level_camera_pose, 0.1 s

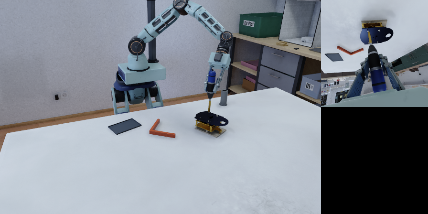R 243 455 1173, -34 71 -62, 87 0 -48, 34. Base. Camera 663, 0 43 90, 100 1 0
R561614543466571438587500452034 B500500500

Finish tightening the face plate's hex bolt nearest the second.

R561613544465570438587501452020
